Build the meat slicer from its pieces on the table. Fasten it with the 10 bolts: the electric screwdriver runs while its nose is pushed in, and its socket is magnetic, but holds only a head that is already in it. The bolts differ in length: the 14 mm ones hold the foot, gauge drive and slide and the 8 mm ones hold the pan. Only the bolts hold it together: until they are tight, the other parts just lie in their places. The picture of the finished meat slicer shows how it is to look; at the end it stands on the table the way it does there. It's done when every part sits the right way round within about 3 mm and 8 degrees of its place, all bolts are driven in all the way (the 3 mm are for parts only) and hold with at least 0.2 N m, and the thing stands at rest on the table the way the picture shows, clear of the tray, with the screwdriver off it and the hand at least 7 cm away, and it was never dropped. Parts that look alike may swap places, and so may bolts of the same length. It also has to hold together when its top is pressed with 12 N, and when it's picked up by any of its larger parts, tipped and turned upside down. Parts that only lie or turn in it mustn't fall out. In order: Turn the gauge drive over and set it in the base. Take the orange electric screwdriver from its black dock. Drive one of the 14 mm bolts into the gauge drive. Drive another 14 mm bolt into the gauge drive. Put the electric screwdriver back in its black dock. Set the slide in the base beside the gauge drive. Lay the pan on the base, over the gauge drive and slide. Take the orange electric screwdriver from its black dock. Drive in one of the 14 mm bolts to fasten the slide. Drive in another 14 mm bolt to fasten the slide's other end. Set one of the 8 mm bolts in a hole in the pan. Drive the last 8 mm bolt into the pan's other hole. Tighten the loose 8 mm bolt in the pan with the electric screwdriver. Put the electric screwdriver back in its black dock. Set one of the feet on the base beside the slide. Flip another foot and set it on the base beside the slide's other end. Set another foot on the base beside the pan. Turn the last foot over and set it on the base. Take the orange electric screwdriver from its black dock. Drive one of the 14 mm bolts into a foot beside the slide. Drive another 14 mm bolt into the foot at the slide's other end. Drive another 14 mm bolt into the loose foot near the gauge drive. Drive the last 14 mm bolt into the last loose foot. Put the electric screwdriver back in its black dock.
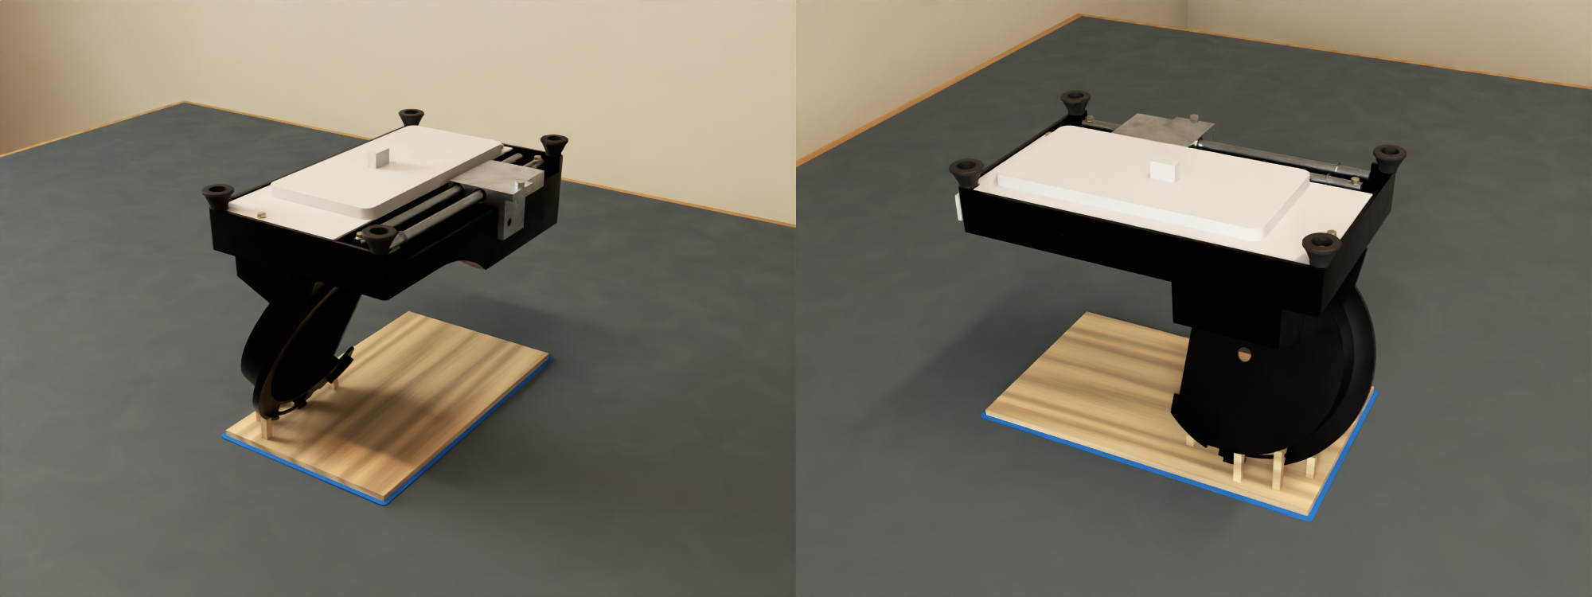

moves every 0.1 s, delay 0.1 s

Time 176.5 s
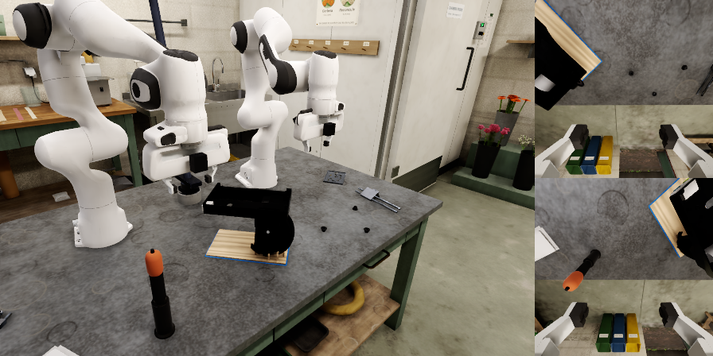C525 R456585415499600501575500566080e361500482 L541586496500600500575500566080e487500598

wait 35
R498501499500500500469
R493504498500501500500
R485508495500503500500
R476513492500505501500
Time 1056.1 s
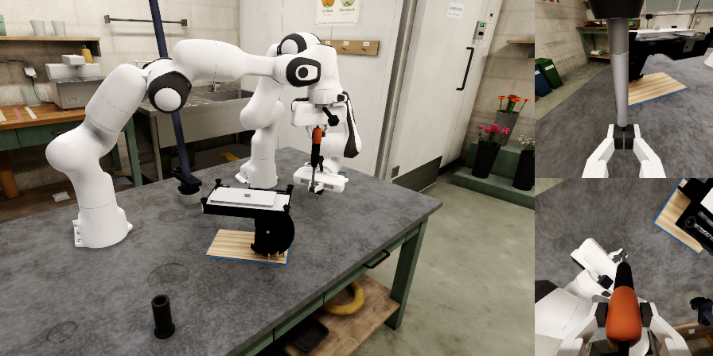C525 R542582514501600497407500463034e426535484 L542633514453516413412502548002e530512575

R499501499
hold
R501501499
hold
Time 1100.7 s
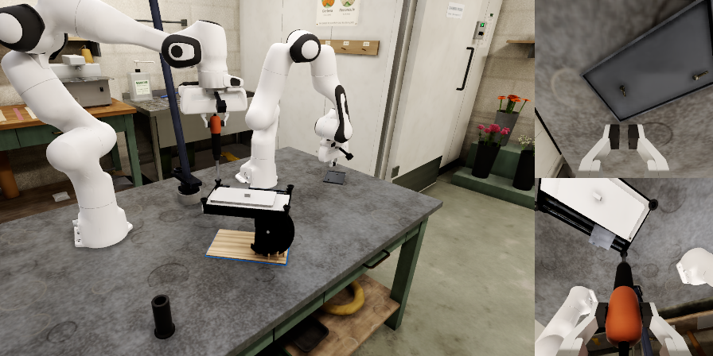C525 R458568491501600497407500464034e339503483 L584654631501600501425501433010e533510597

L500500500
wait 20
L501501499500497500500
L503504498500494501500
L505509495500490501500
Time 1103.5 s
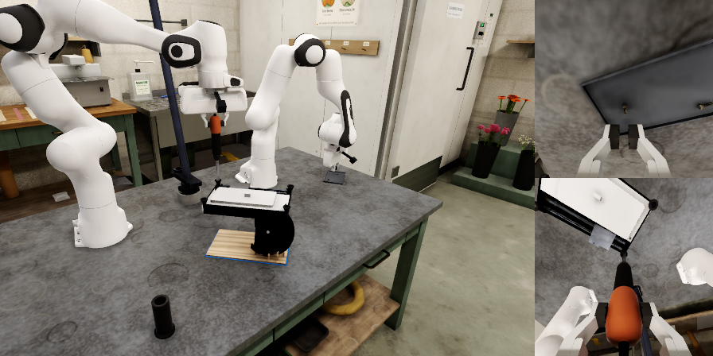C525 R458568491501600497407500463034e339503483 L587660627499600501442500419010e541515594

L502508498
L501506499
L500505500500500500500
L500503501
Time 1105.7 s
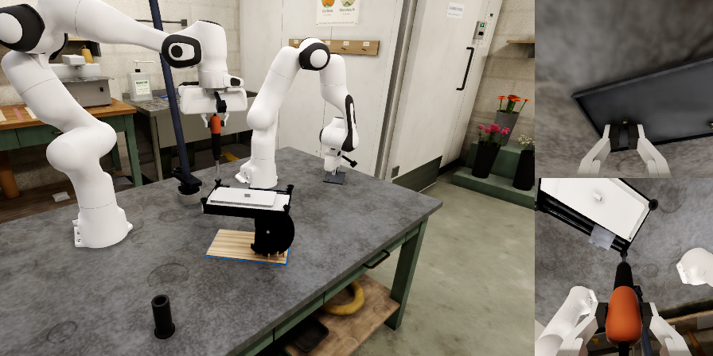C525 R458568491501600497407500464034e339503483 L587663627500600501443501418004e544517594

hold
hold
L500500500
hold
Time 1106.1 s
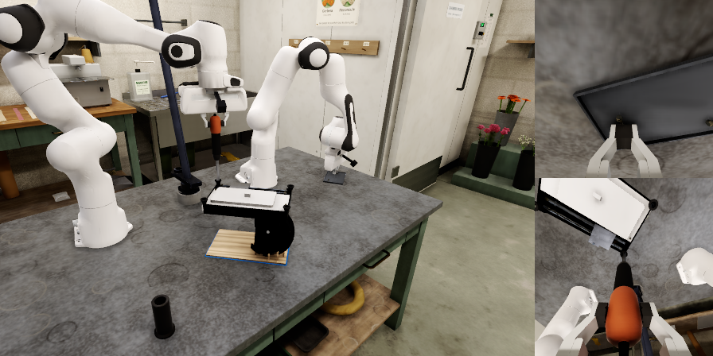C525 R458568491501600497407500464034e339503483 L587663627500600501443501418000e544517594

hold
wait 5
L500499500
L500498500
L500499500500500500514
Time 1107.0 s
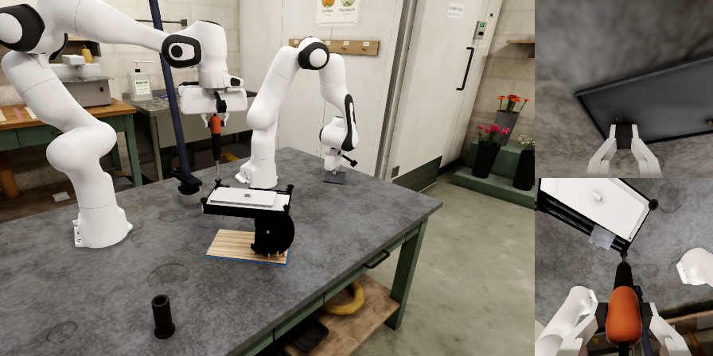C525 R458568491501600497407500464034e339503483 L587663627500600501443501418000e543516594

L500500500500500500510
hold
hold
hold
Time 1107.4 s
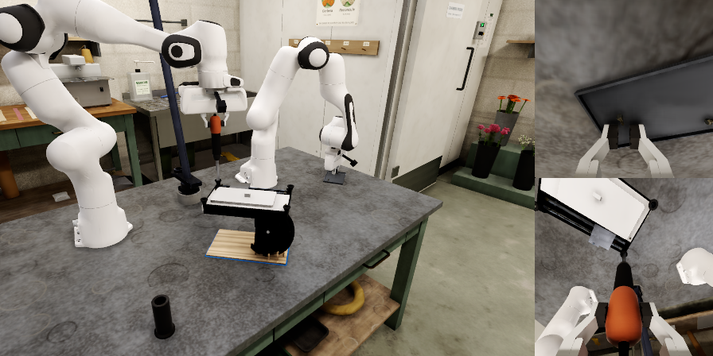C525 R458568491501600497407500464034e339503483 L587662627500600501443501418010e543516594

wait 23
L500497499
L500494499
L500489499500502500500
L498485499499504500505
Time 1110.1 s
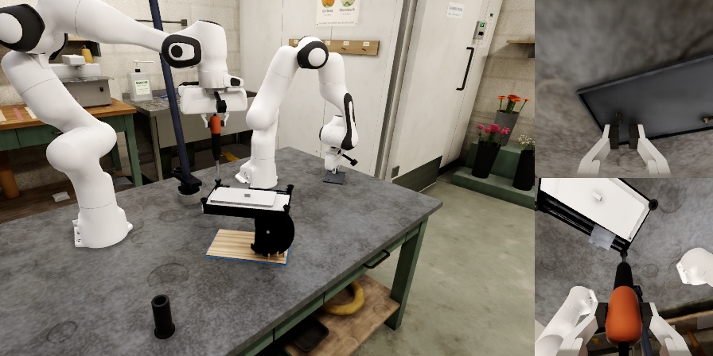C525 R458568491501600497407500464034e339503483 L587661627500600501443501418010e541515593

L497483498498509500500
L495485497498513501500
L495488497498518501497
L495490497498522500500
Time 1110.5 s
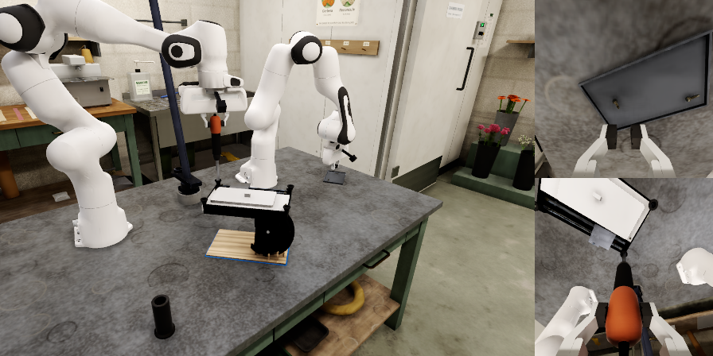C525 R458568491501600497407500464034e339503483 L586654626499600499431498428015e533510595

L494489499499523499500
L495487501500523499500
L496488502501521499500
L496490503502518499500
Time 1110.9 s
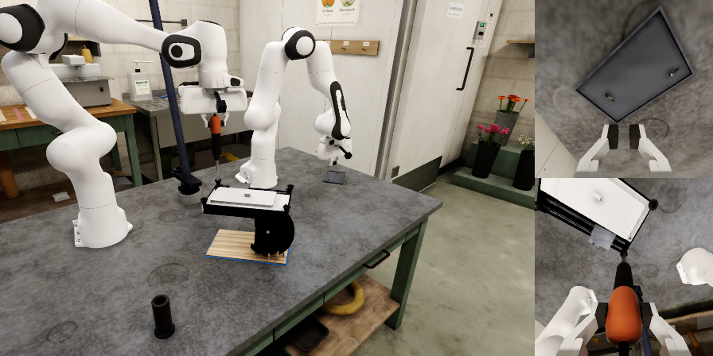C525 R458568491501600497407500464034e339503483 L584649626500600498410499455012e525506599

L497493502502513499500
L498495502501508499500
hold
hold
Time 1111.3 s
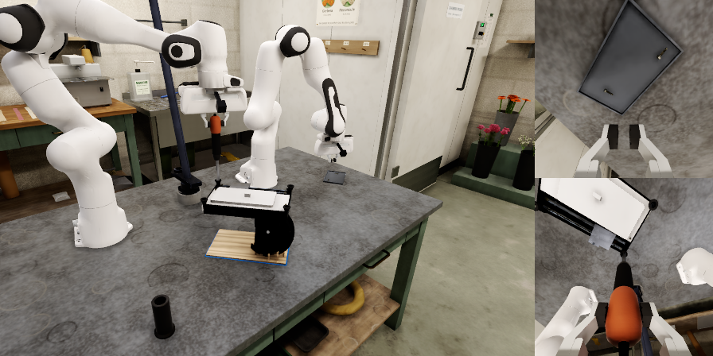C525 R458568491501600497407500464034e339503483 L583647627501600500404501472012e522505601

L500500499500500500500
hold
L500500500
hold
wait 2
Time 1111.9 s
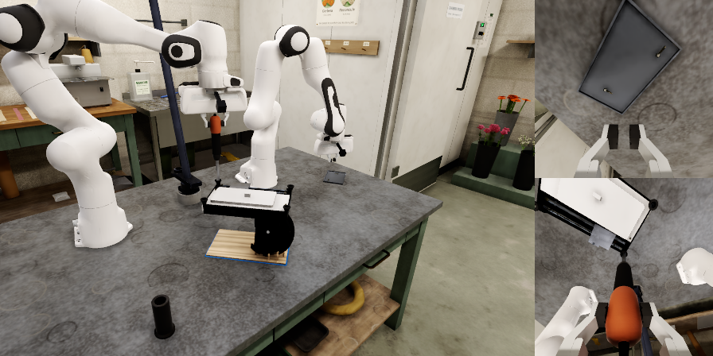C525 R458568491501600497407500464034e339503483 L583647627501600500404501472012e522505601

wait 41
L500500500500499500503
L501501501500497500500
L501502503500494500500
L501505505501488500496
L501508507501482500500
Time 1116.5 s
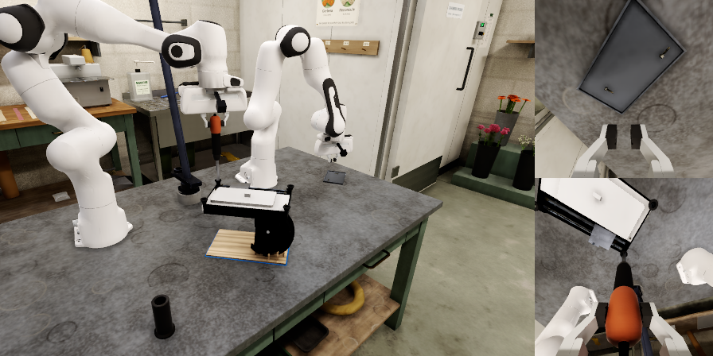C525 R458568491501600497407500464034e338503483 L583647628501600501407501462014e524505600

L501510507500478500500
L502510506500477500500
L502511504500478500500
L502511503500480500500
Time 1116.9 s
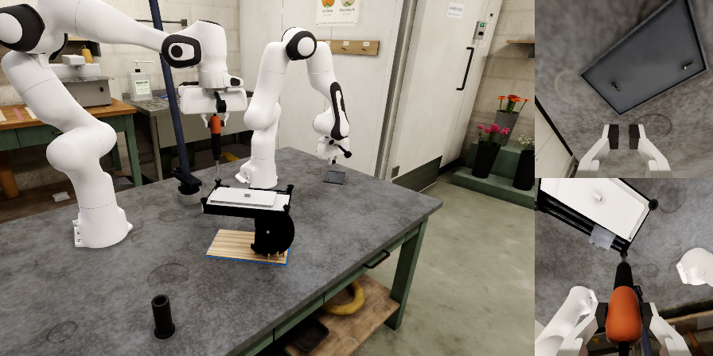C525 R458568491501600497407500464034e338503483 L584652631501600501425501434011e531508597

L501508502500485500500
L501504501500491500500
L501501501500496500500
hold
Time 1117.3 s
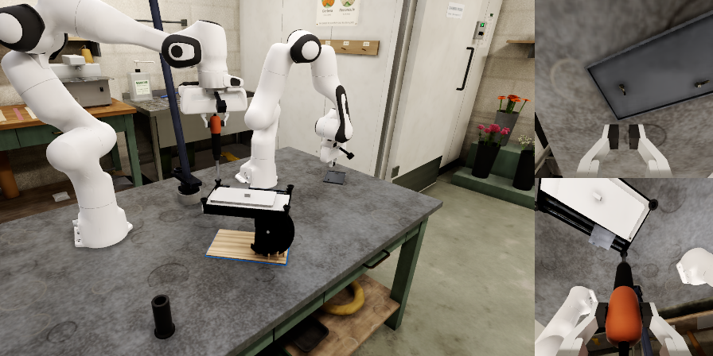C525 R458568491501600497407500464034e339503483 L584654631500600501436501423011e534510596

L500500500500500500500
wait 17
L502502499
L505506496
L508511494
L510516492500499500500
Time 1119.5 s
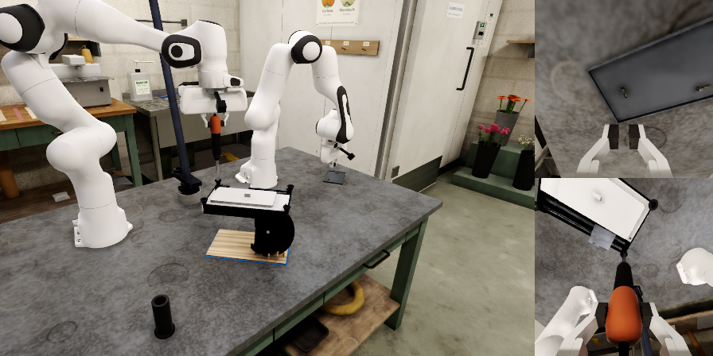C525 R458568491501600497407500464034e339503483 L585656630500600501436501423011e537512595

L509516493
L505513496
L502509500
L500506500
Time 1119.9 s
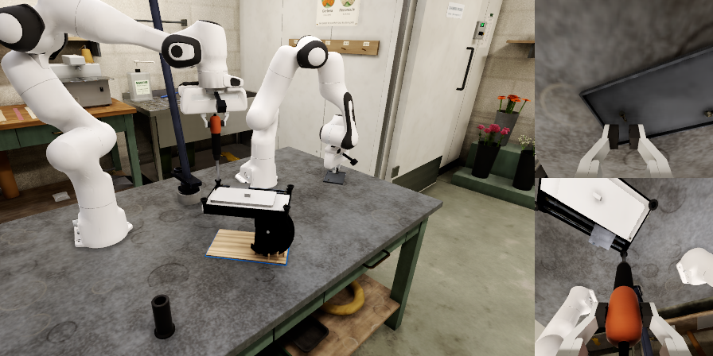C525 R458568491501600497407500463034e338503483 L588662628500600501437501422011e543516594

L500503500
L500501499
L500501500
L500501500
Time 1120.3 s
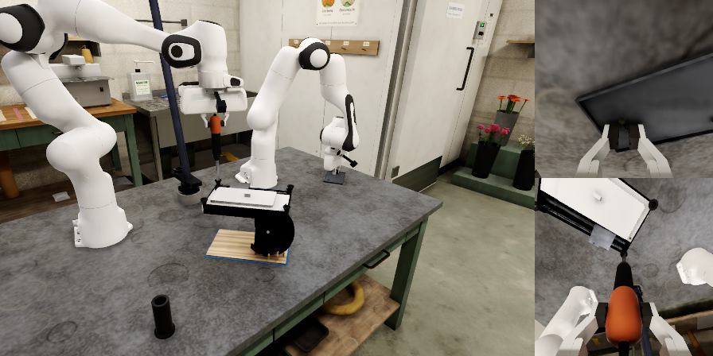C525 R458568491501600497407500464034e339503483 L588663628500600501437501422011e544517595

hold
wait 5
L499500500
hold
hold
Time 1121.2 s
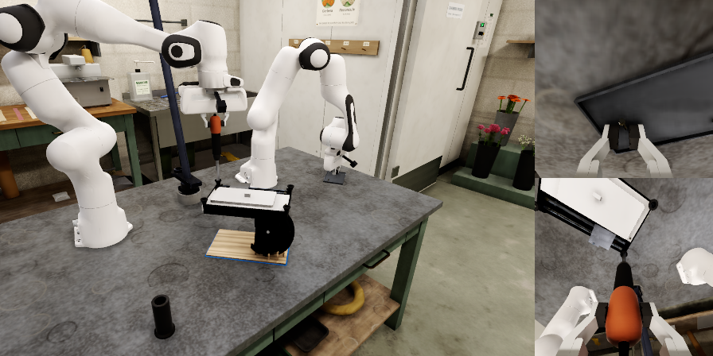C525 R458568491501600497407500464034e339503483 L588664628500600501437501422011e544517595

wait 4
L500501500
hold
L500501500
hold
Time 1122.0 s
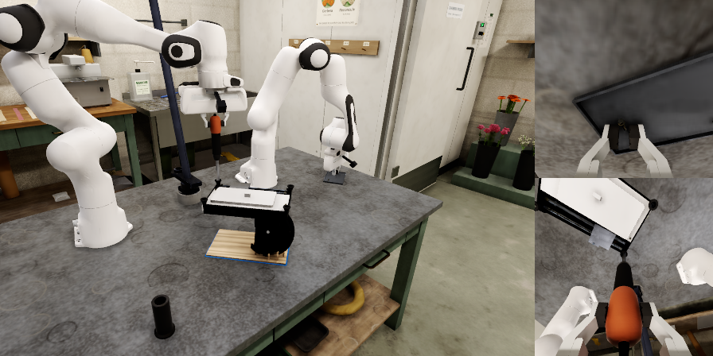C525 R458568491501600497407500464034e339503483 L588664628500600501437501422011e545517595

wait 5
L499499500
hold
L500499499
hold
hold
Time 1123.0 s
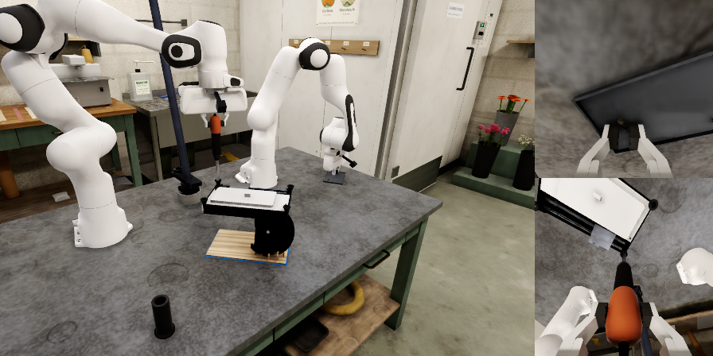C525 R458568491501600497407500464034e339503483 L588664628500600501437501422011e544517595

hold
L500500500500500500489
hold
hold
hold
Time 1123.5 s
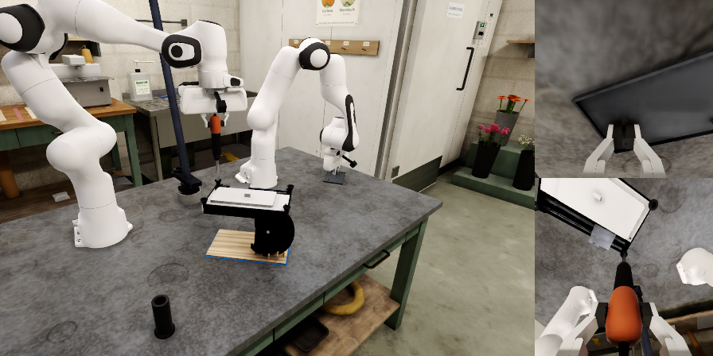C525 R458568491501600497407500464034e339503483 L588664628500600501437501422002e544517595

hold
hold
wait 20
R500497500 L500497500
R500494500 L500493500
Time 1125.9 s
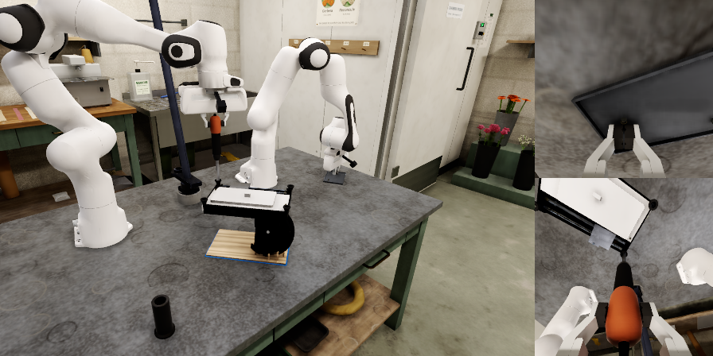C525 R458568491501600497407500464034e339503483 L588663628500600501437501422002e544517595

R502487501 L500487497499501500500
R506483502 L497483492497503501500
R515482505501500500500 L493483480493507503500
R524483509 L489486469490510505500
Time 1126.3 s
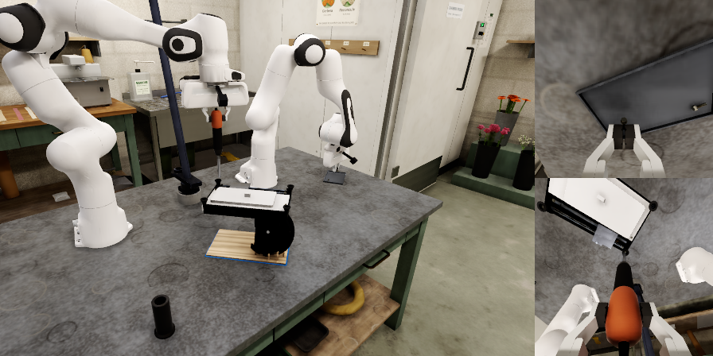C525 R461562491501600498407500464034e341502483 L586657624499600496433496426003e536512594

R534486512501499501500 L485489459486514506500
R541490513501499500500 L483490454483516506500
R545496514502499500500 L483490451481517505500
R546499516 L484490451481517504500
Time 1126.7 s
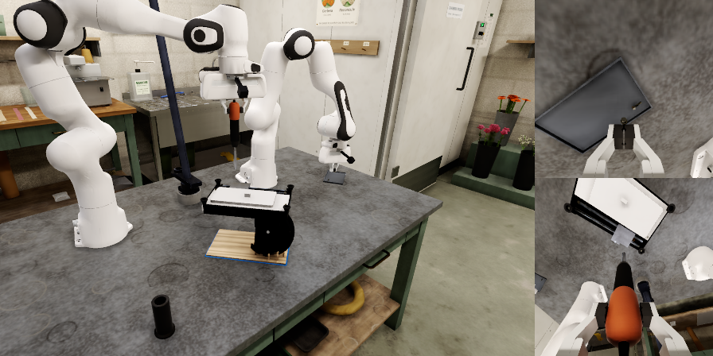C525 R478558496500600499407500463034e358500483 L579652606487596476420476445002e527507596

R547502517 L485491452480516503500
R547504517501500499500 L484491452479516502500
R545506516 L485490451478516501500
R542508515 L485489449478515500500
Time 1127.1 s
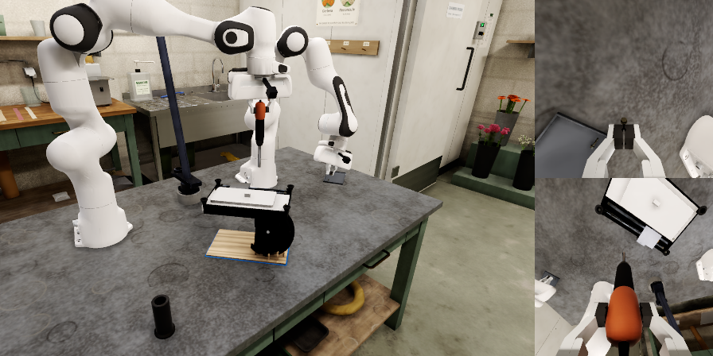C525 R498559502500600500407500462034e379502483 L571649586475585455411461476002e523505596

R543509514 L484489449477514499500
R545511512500501500500 L484489450477514498500
R544512513 L484489451476513497500
R543513516500500499500 L484489451475512496500
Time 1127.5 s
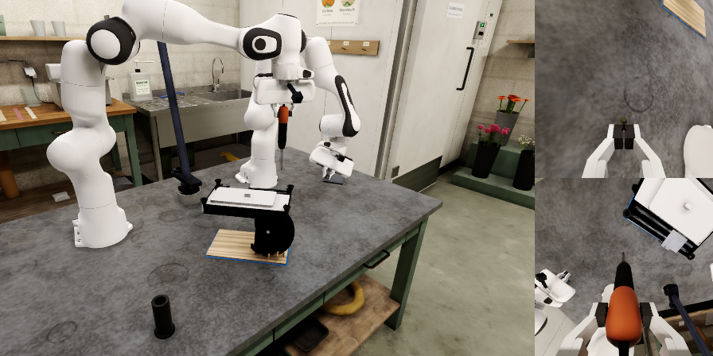C525 R516564506499600500407500464034e399511484 L563644565464568436409460508002e523505593

R543514516499500498500 L483489451475510495500
R542517514498500499500 L484489451475509494500
R539518511 L485489452475508494500
R534518510499500499500 L485489452475508493500
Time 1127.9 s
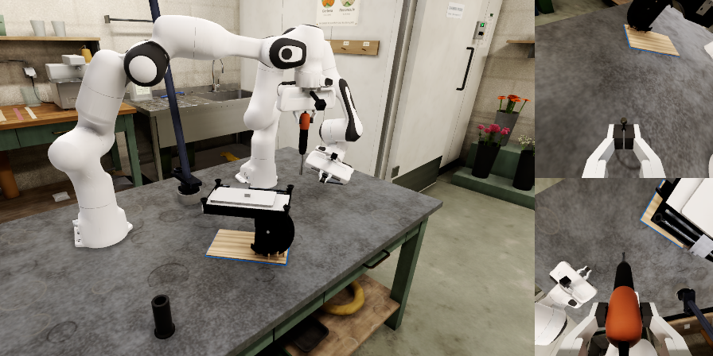C525 R534571512500600498407499463034e417525487 L555639545457545421410474534002e527507589

R525514507 L485488452475506493500
R515510506 L485489453475505493500
R507503503 L486492458480503494500
L486494464486502496500
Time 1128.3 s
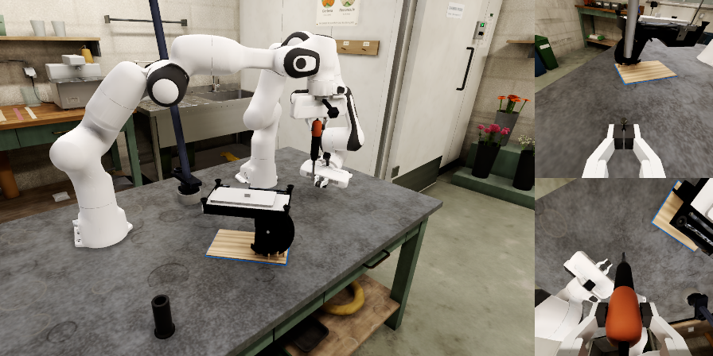C525 R542576513501600498407500464034e425535489 L548635526453521414412495547002e533511583

L488496470492500498500
R500499500 L490498475496500499500
L492499482
L494500489
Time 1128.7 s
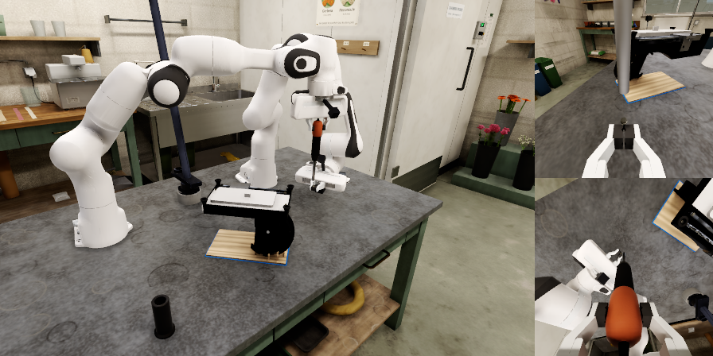C525 R542576513501600498407500463034e425535489 L543634515452515413412501548002e533512579

L497500495
R500499500499500500500
hold
R500499501
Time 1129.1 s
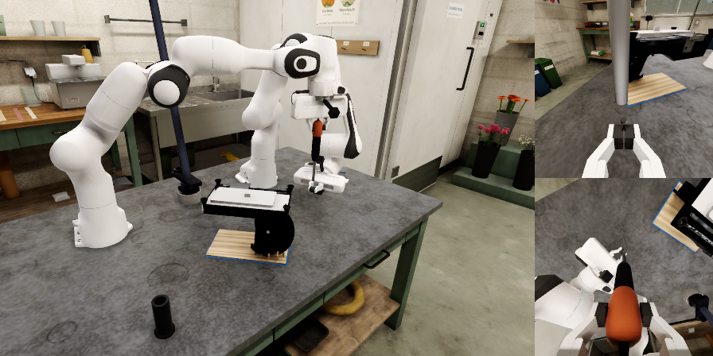C525 R542576513501600497407500463034e425535489 L542634514453515413412501548002e533512578

hold
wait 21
R500500500
R500503500
R499506500
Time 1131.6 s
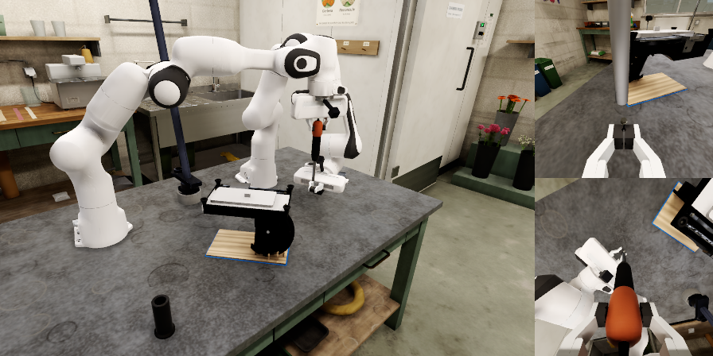C525 R542576514501600497407500463034e425535489 L542634514453515413412500548002e533512578

R499510501
R499511501
R499509500
R500504499
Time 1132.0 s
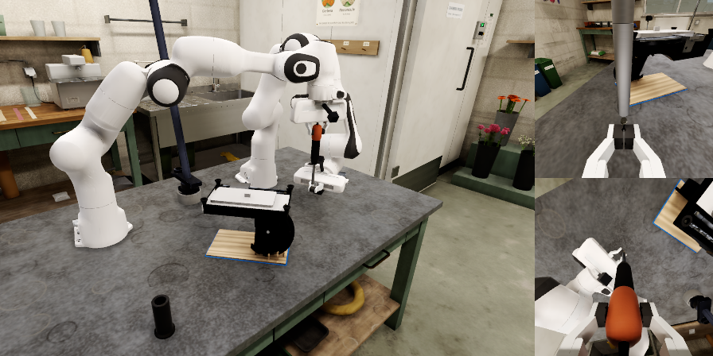C525 R542581514501600497407500463034e425534489 L542634514453515413412500548002e533512578

R500502500
hold
R501500500
R502500500
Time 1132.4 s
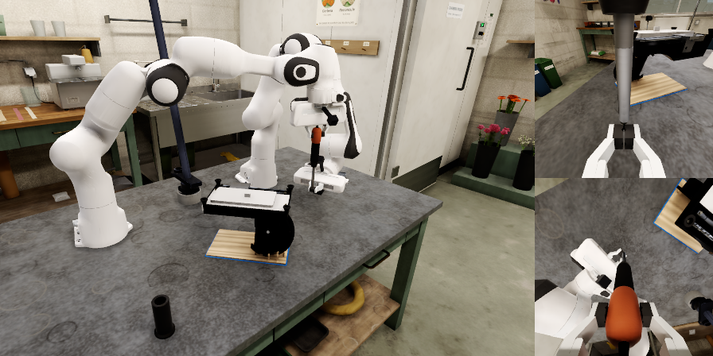C525 R542582514501600497407500463034e425534489 L542634514453515413412500548002e533512578

hold
R499500501
hold
R498500500
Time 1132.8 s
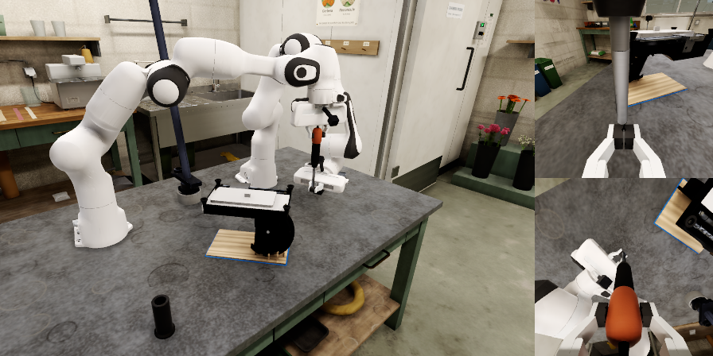C525 R542582514501600497407500463034e425534489 L542634514453515413412501548002e533512578

R499500499
hold
R501499499
hold
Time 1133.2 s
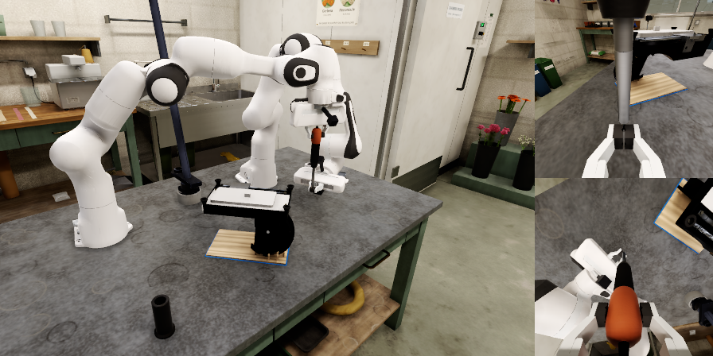C525 R542582514501600497407500463034e424534489 L542634514453515413412500548002e533512578

hold
hold
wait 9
R500499501500504500500
R500499501500509500500
